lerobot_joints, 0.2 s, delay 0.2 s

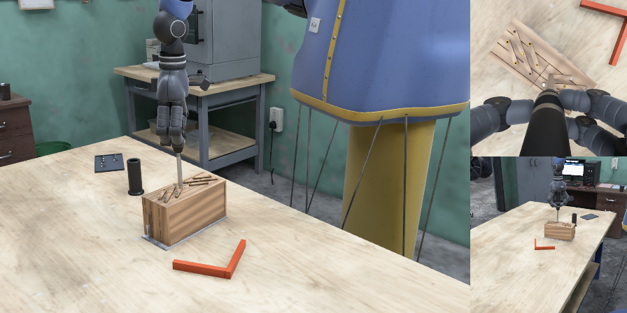R joints 111 7 -110 106 -68 16 129, 649 130 234, 0 -1 -100, 51 86 -1, 16, tips 0 -24 159, 15 18 159, -15 11 159. Torso joints 704. Base. Camera 939 1100 593, -39 -85 -37, -91 41 0
{"j1.pos": 111.2, "j2.pos": 7.0, "j3.pos": -110.4, "j4.pos": 106.2, "j5.pos": -68.1, "j6.pos": 15.5, "j7.pos": 128.8, "grip.pos": 10, "thumb_x.pos": 0.0, "thumb_y.pos": -23.6, "thumb_z.pos": 158.5, "index_x.pos": 15.2, "index_y.pos": 18.1, "index_z.pos": 158.7, "middle_x.pos": -15.2, "middle_y.pos": 11.3, "middle_z.pos": 159.4, "t1.pos": 704.2, "forward.pos": 0.0, "left.pos": 0.0, "turn_left.pos": 0.0}

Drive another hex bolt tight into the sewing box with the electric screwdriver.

{"j1.pos": 110.8, "j2.pos": 6.9, "j3.pos": -110.5, "j4.pos": 106.1, "j5.pos": -68.0, "j6.pos": 15.3, "j7.pos": 128.7, "grip.pos": 1, "thumb_x.pos": 0.0, "thumb_y.pos": -10.8, "thumb_z.pos": 151.8, "index_x.pos": 15.2, "index_y.pos": 4.4, "index_z.pos": 151.3, "middle_x.pos": -15.2, "middle_y.pos": 5.4, "middle_z.pos": 156.5, "t1.pos": 704.1, "forward.pos": 0.0, "left.pos": 0.0, "turn_left.pos": 0.0}
